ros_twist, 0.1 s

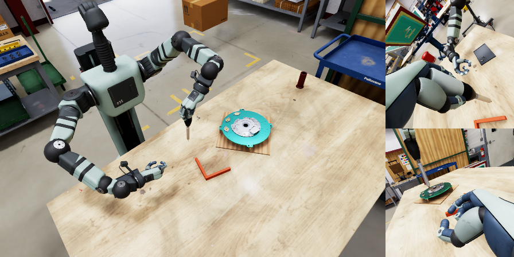R 518 -82 135, -60 72 -34, 75 66 7, 7, tips 15 25 90, 15 54 92, 5 37 62, -8 34 55. L 536 93 312, -5 -10 -99, -8 99 -9, 27, tips 14 -19 105, 20 -59 105, 6 -57 105, -9 -36 47. Base. Camera 1124 -329 983, -56 41 -72, 65 75 -7

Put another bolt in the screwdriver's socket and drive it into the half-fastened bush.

right_twist: {linear: {x: -0.031, y: -0.062, z: -0.037}, angular: {x: -0.37, y: -0.59, z: 0.12}}
right_gripper: {position: 0.008}
right_thumb: {thumb_x: 0.000, thumb_y: 0.000, thumb_z: 0.000}
right_index: {index_x: 0.000, index_y: 0.000, index_z: 0.000}
right_middle: {middle_x: 0.000, middle_y: 0.000, middle_z: 0.000}
right_ring: {ring_x: 0.000, ring_y: 0.000, ring_z: 0.000}
left_twist: {linear: {x: 0.010, y: 0.152, z: -0.028}, angular: {x: 0.03, y: 0.03, z: 0.16}}
left_gripper: {position: 0.012}
left_thumb: {thumb_x: 0.000, thumb_y: 0.000, thumb_z: 0.000}
left_index: {index_x: 0.000, index_y: 0.000, index_z: 0.000}
left_middle: {middle_x: 0.000, middle_y: 0.000, middle_z: 0.000}
left_ring: {ring_x: 0.000, ring_y: 0.000, ring_z: 0.000}
cmd_vel: {linear: {x: 0.000, y: 0.000}, angular: {z: 0.00}}
